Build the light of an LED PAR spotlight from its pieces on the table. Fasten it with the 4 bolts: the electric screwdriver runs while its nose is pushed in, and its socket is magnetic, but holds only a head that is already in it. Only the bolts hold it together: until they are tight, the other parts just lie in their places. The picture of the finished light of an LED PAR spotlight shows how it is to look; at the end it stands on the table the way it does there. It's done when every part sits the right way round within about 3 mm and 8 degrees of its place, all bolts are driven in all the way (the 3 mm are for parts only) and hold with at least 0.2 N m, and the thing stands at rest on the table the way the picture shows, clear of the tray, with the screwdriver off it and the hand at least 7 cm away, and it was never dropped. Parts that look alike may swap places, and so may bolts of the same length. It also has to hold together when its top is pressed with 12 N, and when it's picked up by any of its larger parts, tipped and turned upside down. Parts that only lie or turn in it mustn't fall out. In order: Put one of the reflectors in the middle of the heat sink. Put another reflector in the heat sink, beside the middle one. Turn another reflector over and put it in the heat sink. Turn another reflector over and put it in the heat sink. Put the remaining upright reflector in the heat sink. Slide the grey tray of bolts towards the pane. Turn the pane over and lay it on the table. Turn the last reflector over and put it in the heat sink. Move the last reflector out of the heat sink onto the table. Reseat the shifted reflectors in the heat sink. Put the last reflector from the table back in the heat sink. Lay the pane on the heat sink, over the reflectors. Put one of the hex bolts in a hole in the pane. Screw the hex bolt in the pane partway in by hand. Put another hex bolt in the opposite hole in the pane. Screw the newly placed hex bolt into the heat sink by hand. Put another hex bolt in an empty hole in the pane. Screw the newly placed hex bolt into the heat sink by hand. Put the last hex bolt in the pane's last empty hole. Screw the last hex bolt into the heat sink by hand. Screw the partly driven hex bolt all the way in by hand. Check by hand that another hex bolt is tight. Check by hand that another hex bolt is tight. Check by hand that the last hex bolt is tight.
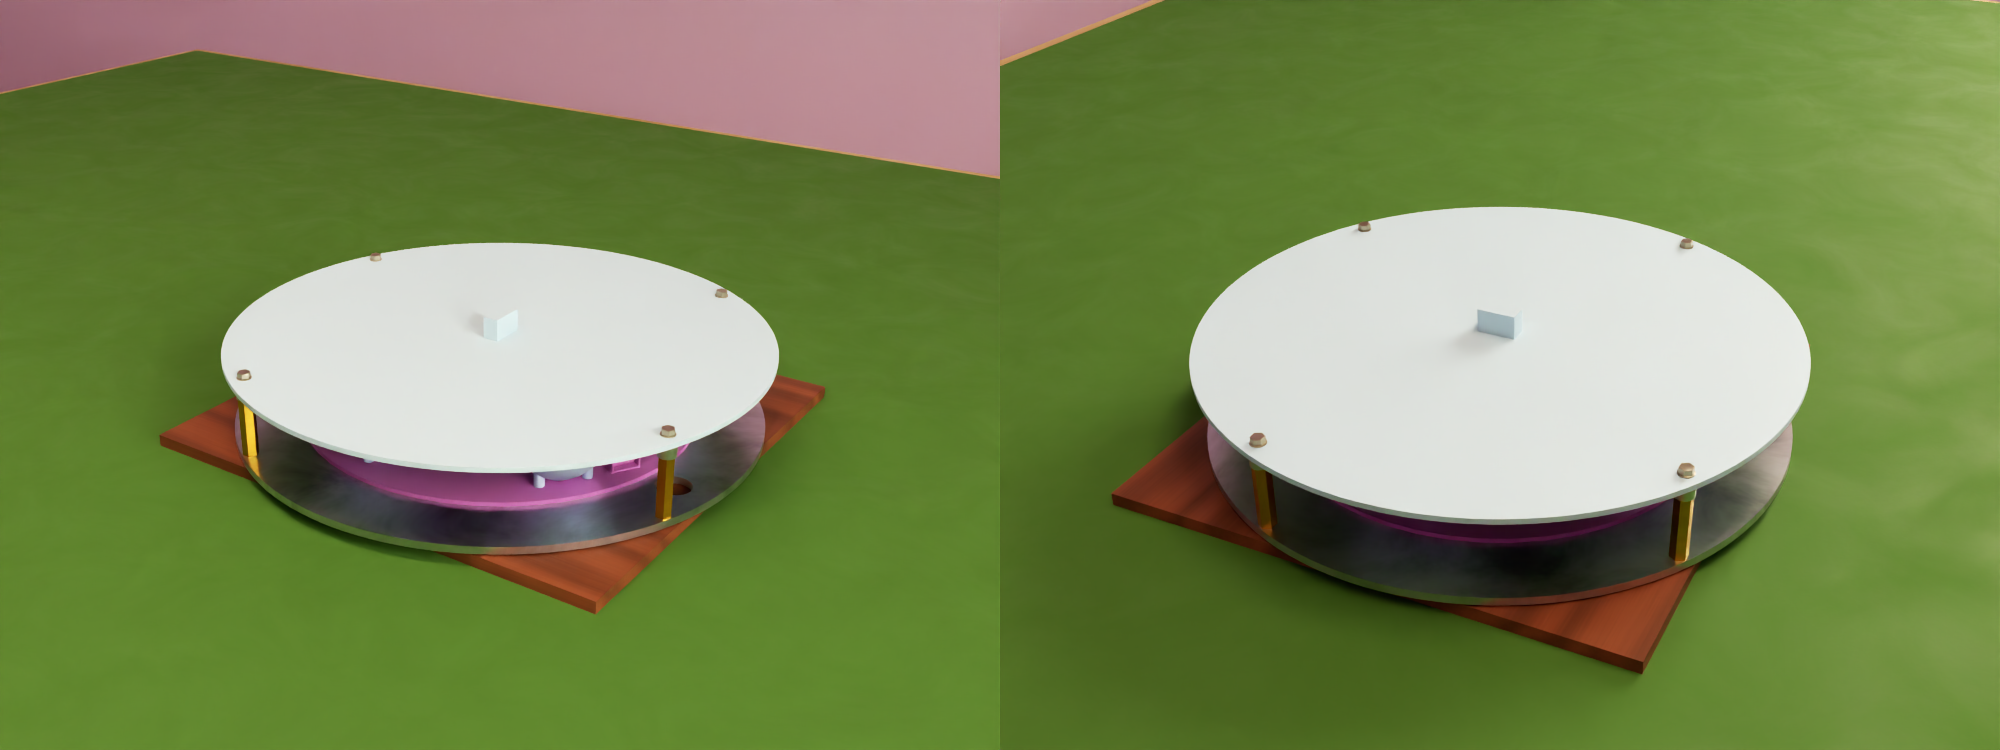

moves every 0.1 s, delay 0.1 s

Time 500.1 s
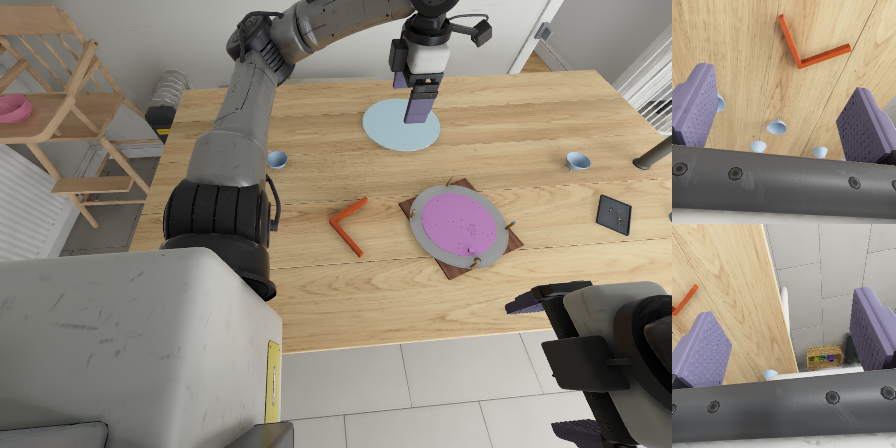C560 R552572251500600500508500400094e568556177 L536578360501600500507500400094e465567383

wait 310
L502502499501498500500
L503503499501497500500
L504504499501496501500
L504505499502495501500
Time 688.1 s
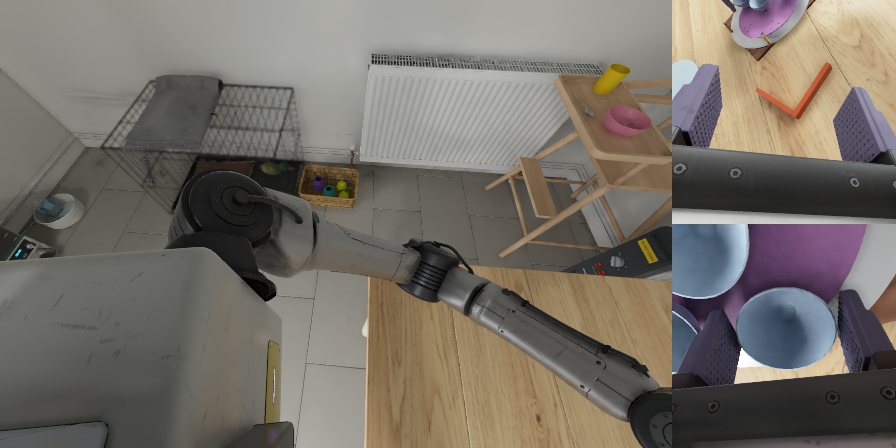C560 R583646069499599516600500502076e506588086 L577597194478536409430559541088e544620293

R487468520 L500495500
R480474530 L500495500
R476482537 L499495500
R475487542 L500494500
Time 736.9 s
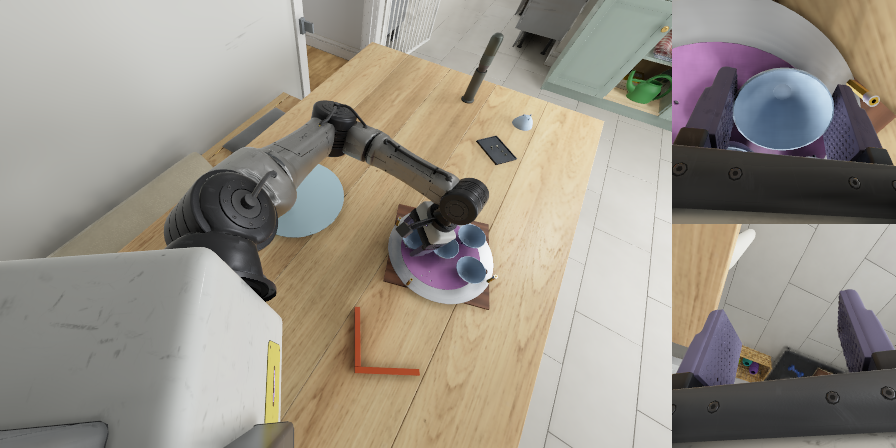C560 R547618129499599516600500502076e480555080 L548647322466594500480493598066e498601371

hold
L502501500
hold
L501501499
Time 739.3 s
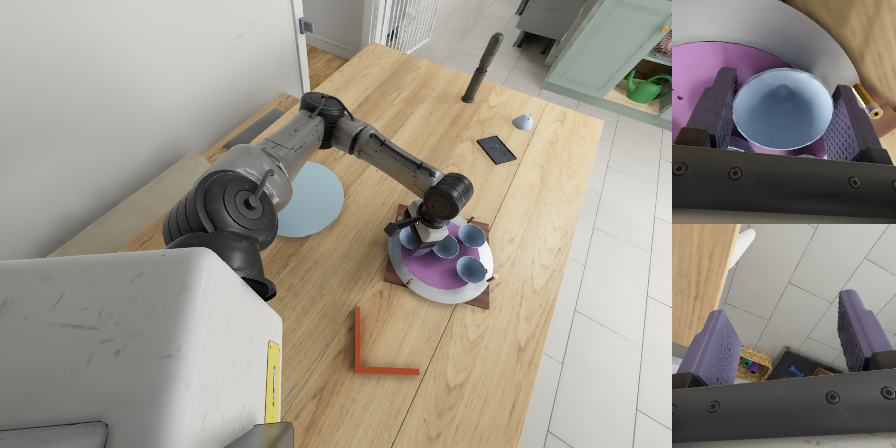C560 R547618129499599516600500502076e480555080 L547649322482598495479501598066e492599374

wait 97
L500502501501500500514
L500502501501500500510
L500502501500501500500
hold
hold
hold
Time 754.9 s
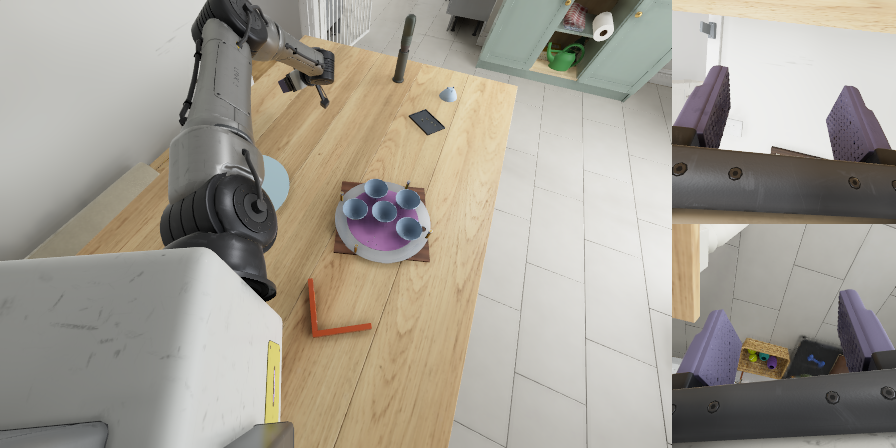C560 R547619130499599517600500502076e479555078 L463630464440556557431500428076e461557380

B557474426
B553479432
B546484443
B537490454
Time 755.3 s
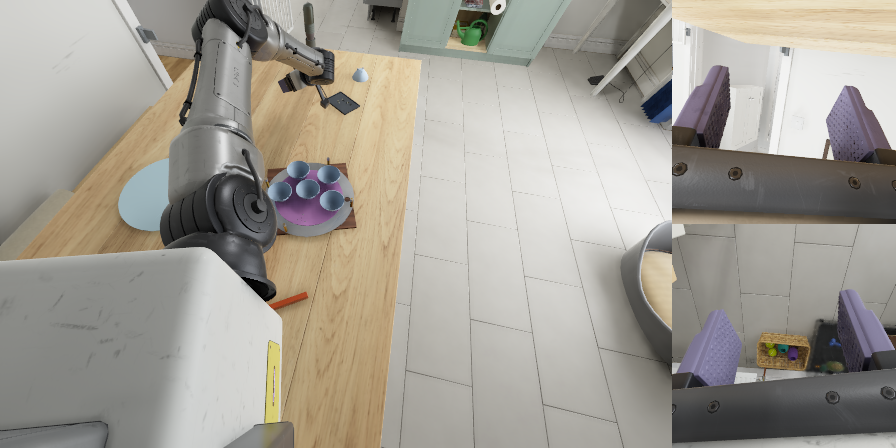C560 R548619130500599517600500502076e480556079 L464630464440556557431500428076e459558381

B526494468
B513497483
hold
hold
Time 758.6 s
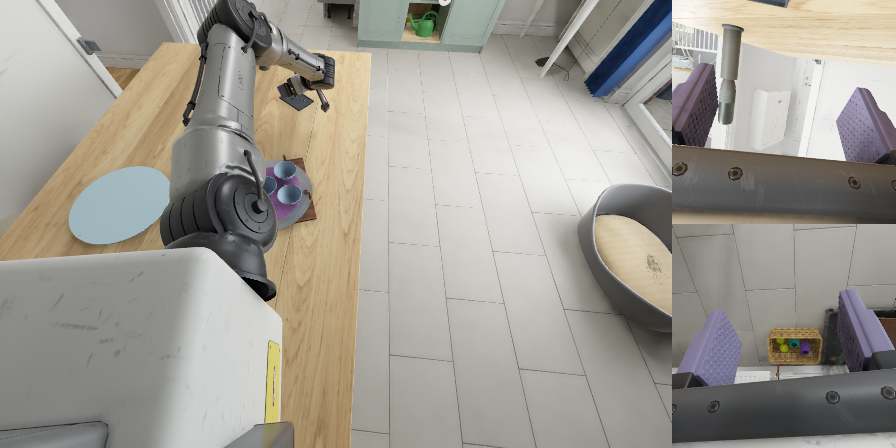C560 R547619129499599516600500502076e480556079 L464636464440556557431500428094e456562383

hold
hold
hold
hold
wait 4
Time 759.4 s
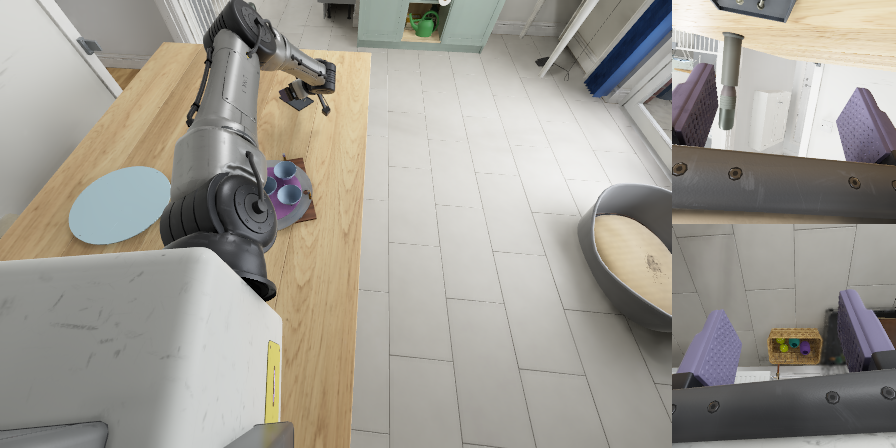C560 R547619129499599516600500502076e480556079 L464638464440556557431500428094e457562383

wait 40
L499501501500500500460
L496504504498500497460
L491509508494500494460
L485514513490500490460
L481518517488500487460
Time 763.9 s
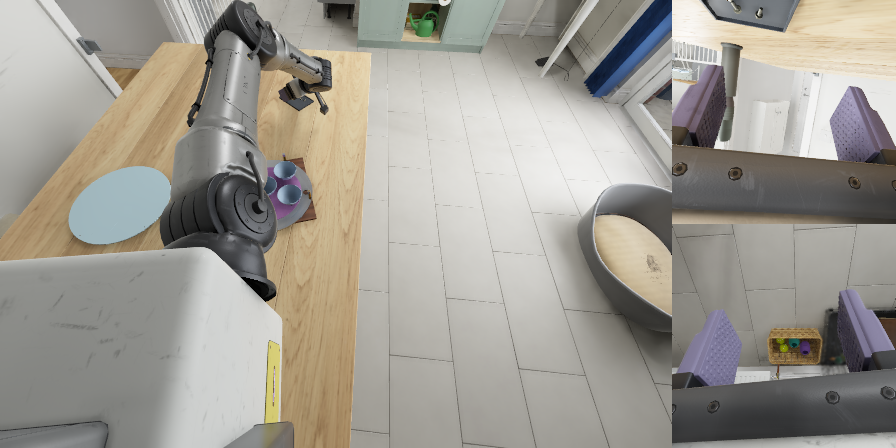C560 R547619129499599516600500502076e480556079 L461641467445565552431499428073e457564383

L481518518488500487460
L483517516489500488460
L489515512492500490460
L493514508495500493464
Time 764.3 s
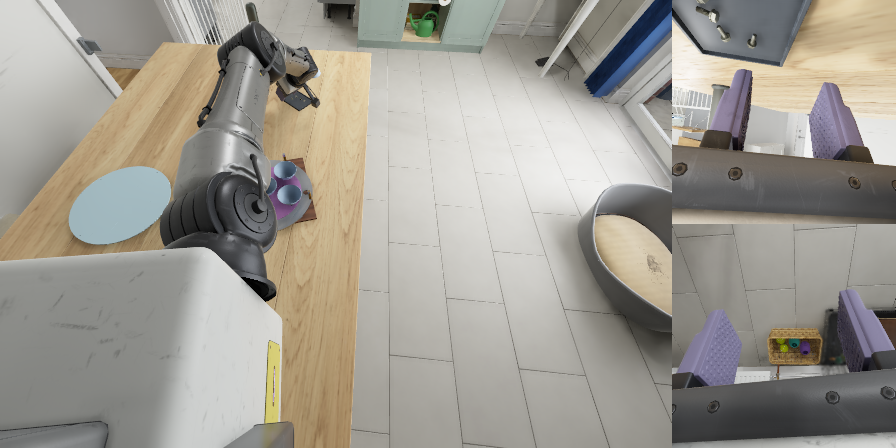C560 R547619129499599516600500502076e480556079 L454648474457580541431500428037e461573383

L497513504497501497500
L498510502
L499507500
L499505500
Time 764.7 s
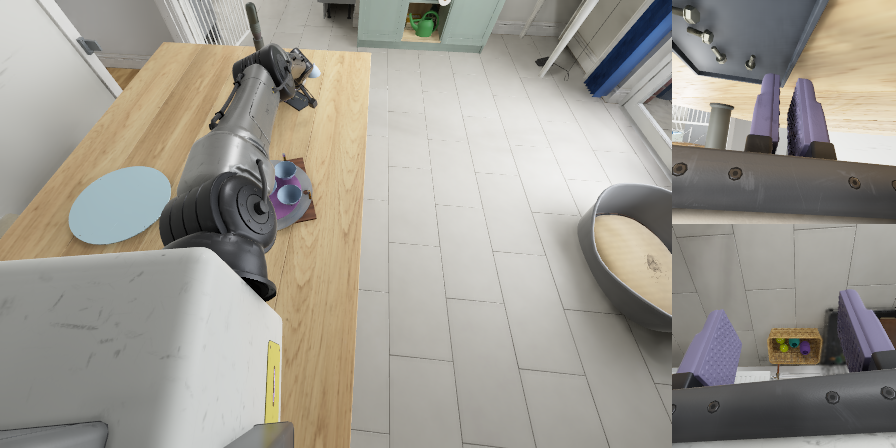C560 R547619129499599516600500502076e480556079 L453652475460583540430500428010e464580382

L500505500
L500504499
hold
L500500500
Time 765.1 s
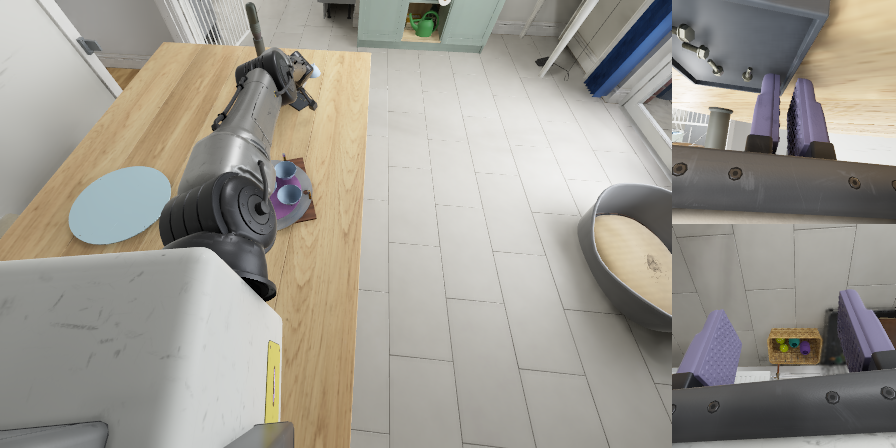C560 R547619129499599516600500502076e480556080 L453654474460582540430500428010e465581382

hold
L501500500500500499490
L500500500
hold
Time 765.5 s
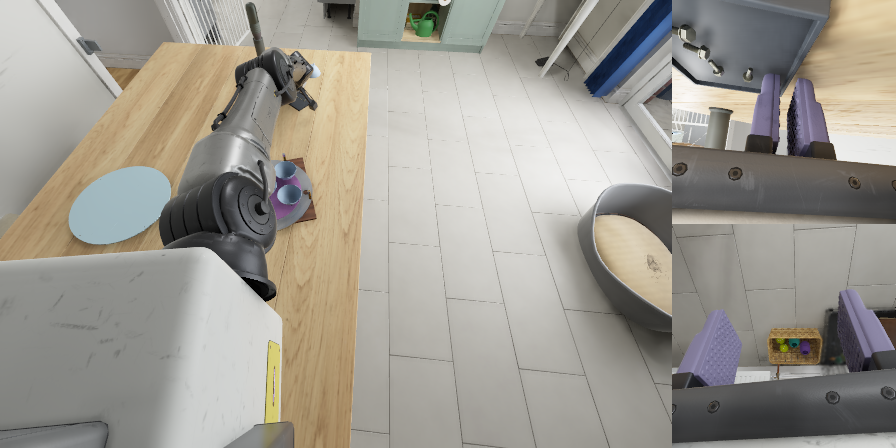C560 R547619129499599516600500502076e480556079 L453654475460583540430501428010e465581382

hold
hold
hold
hold
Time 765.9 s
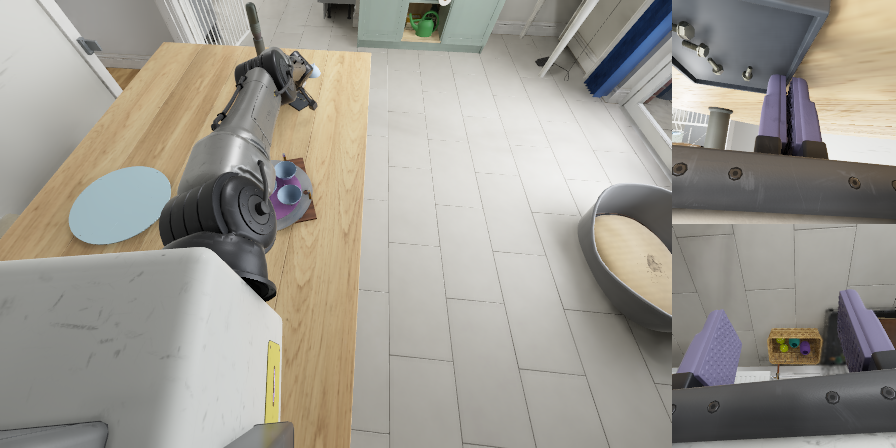C560 R547619129499599516600500502076e480556079 L453654475460583540430501428003e465581382

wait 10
L497500497500499500500
L491500491500498500500
L484500485499498501500
L478500479499497501500
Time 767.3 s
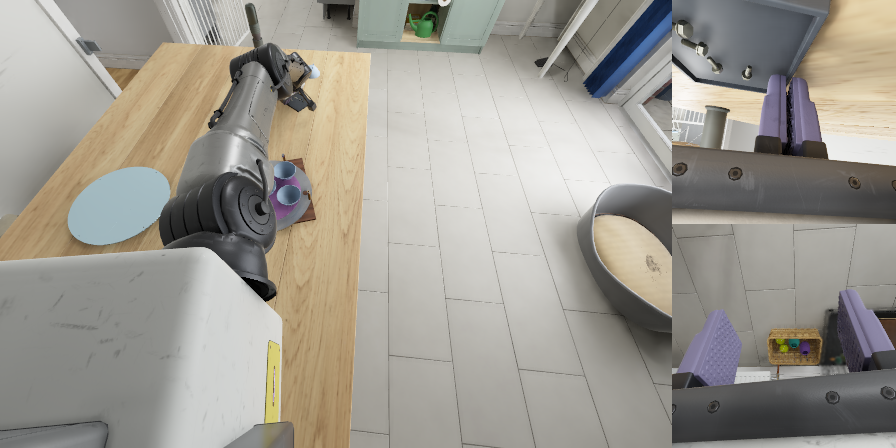C560 R547619130499599517600500502076e480556079 L451654472460583539432502427003e461576383

L475500477499497501500
L474500477
L475500478499498501500
L474500478499498502500
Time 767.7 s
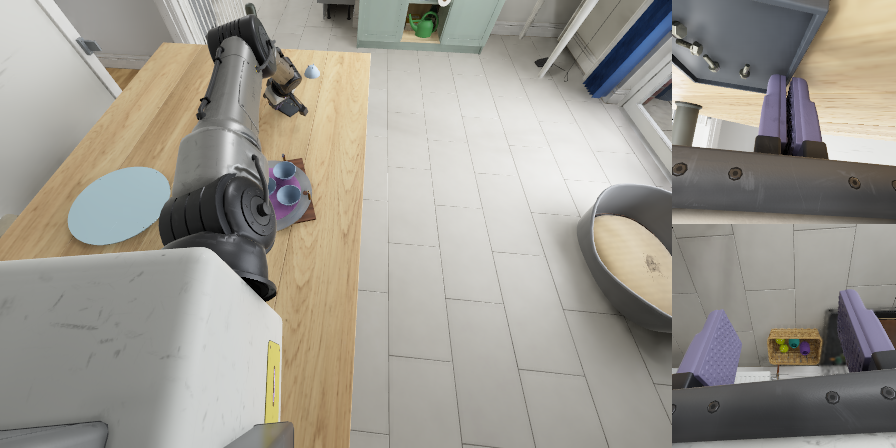C560 R547619130499599517600500502076e480556079 L442654464459583538434502425003e456564382

L474500478499498502500
L474500477499498501500
L475500476
L476500477498498502500
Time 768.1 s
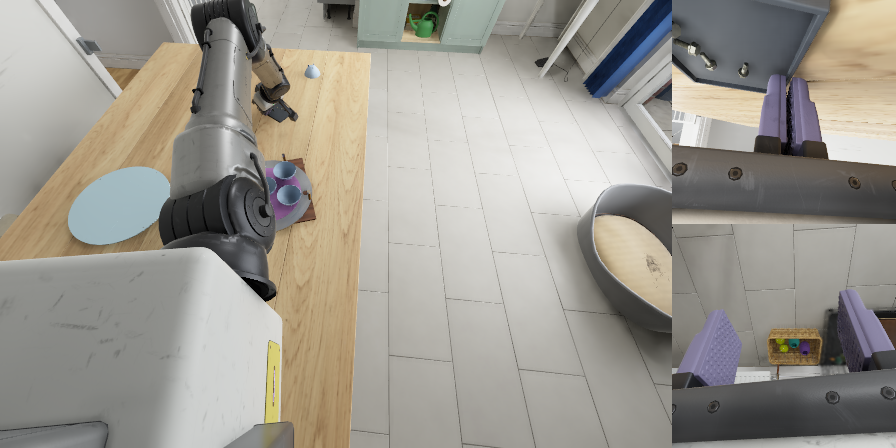C560 R547619130499599517600500502076e480556079 L434654456459583537436502423003e453557381

L476500477
L476500477
L475500476499499502500
L474500477
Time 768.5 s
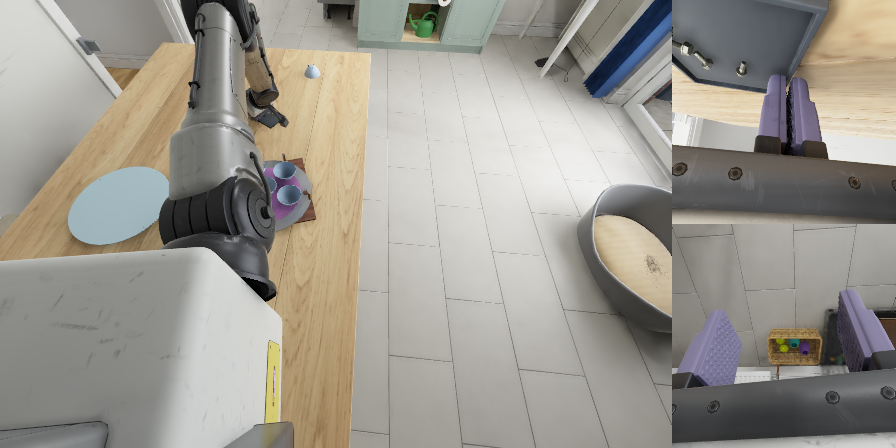C560 R547619130499599517600500502076e480556079 L426654448458583536437501422003e452551380

L474501477499499501500e496490497
L474501477
L474501476499499502500
L474501476
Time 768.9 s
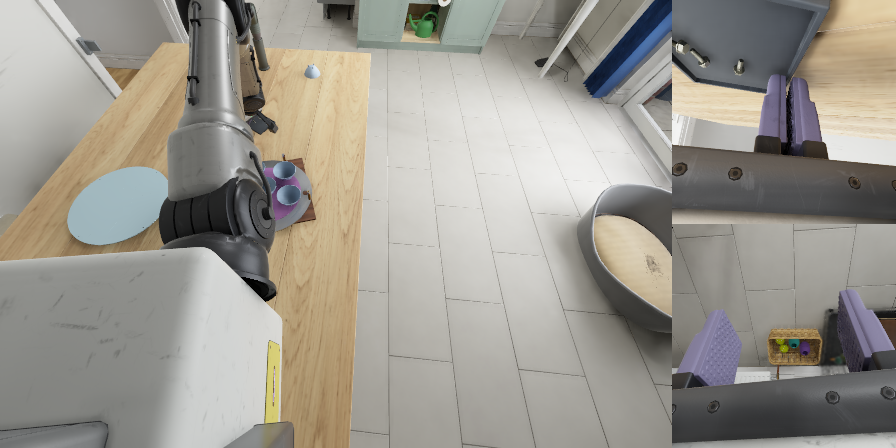C560 R547619130499599517600500502076e480556079 L418653440458583536438503421003e451547380

L475501475498499502500
L475501476
L474501476499499502500
L473501476
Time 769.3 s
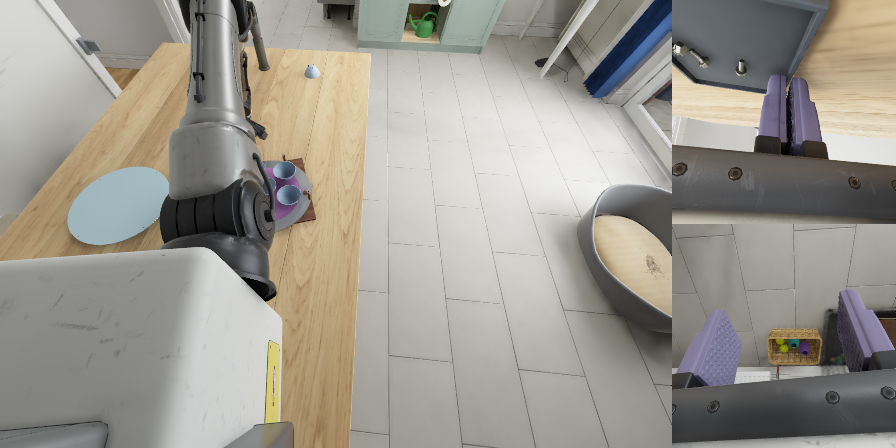C560 R547619130499599517600500502076e480556079 L409653432457583535439502421003e452545379

L473501476
L472501475
L473500475
L474500475
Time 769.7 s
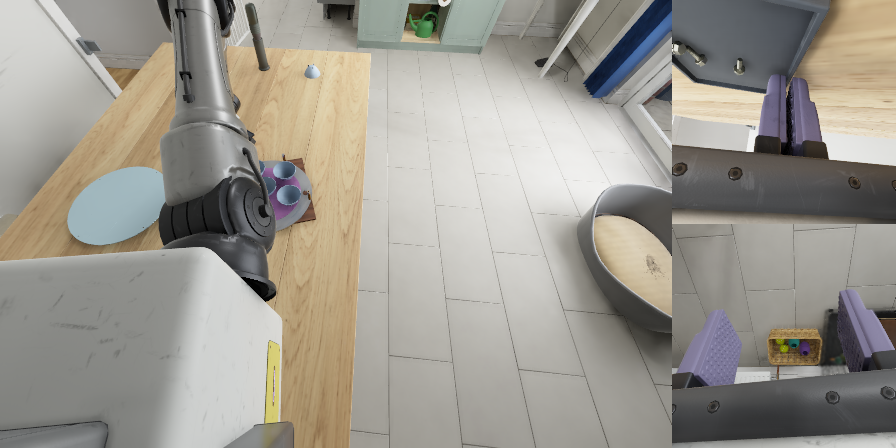C560 R547619130499599517600500502076e480556079 L401654424457583535440502420003e443543377

L474500476
L474501477
L474501476
L474501476499499502500
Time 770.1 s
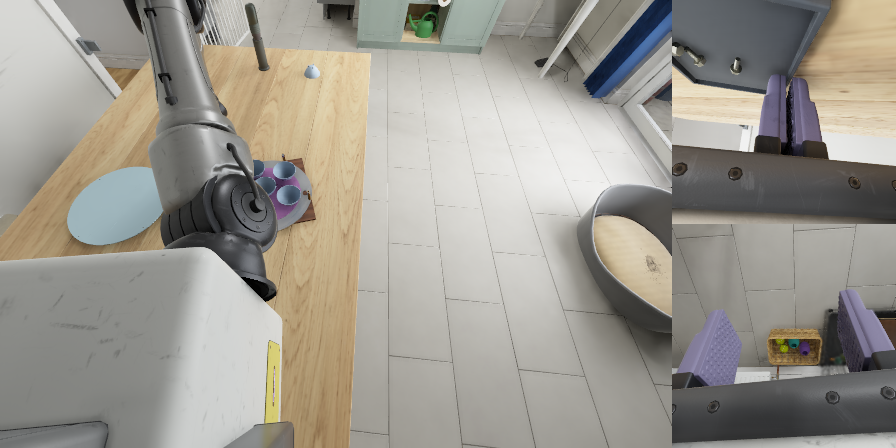C560 R547619130500599517600500502076e480556079 L393654416457583535439502420003e432541372

L475501477
L477501478
L482501482
hold
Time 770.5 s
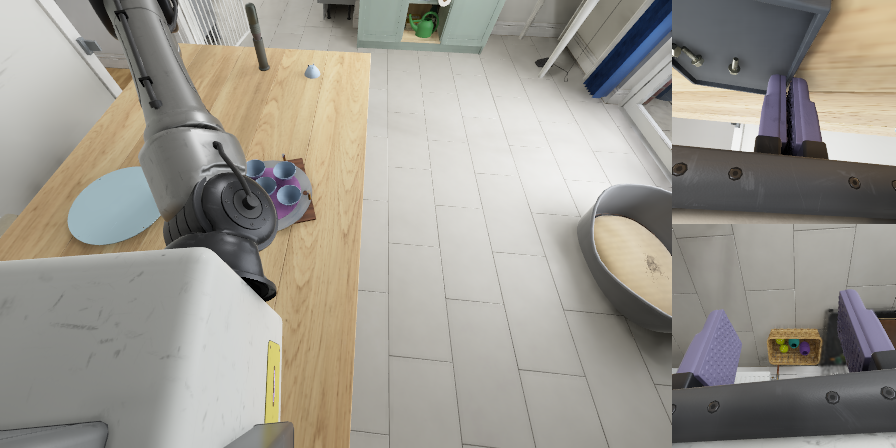C560 R547619130499599517600500502076e480556079 L386654409456583534440502420003e424540368

hold
L495501496
L496501497
hold
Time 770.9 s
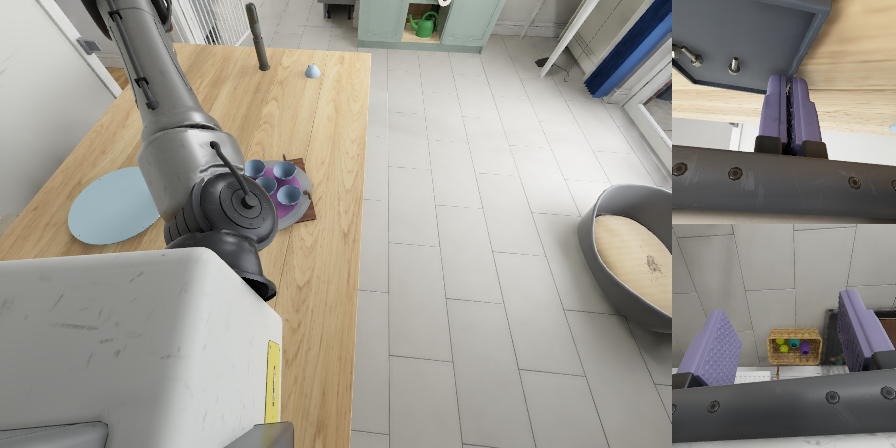C560 R547619130499599517600500502076e480556079 L385654409456583534440501420003e424539368

hold
hold
hold
hold
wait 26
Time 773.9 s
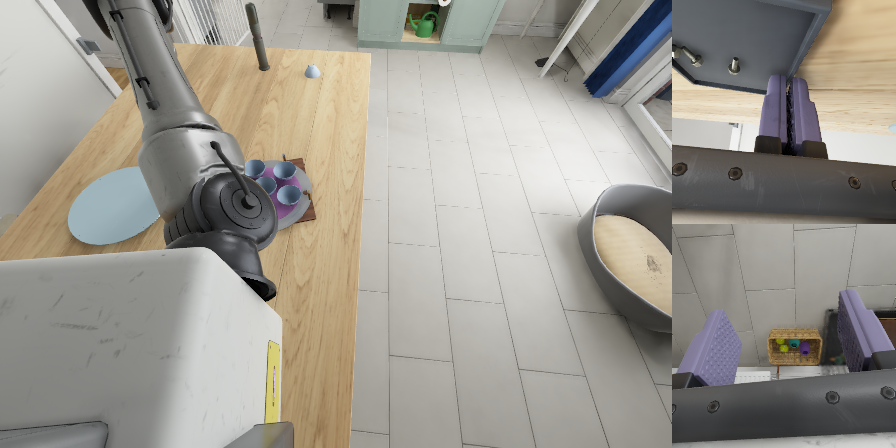C560 R547619130499599517600500502076e480556079 L385654409456583534440501420003e424539368

hold
hold
hold
hold
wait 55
